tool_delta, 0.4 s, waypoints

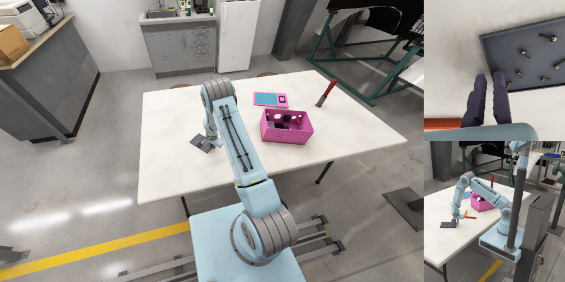R 0 782 591, 0 100 0, -80 0 59, 11. Base. Camera 1563, 0 78 63, 100 0 0

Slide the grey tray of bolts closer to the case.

R499500506 B500500500
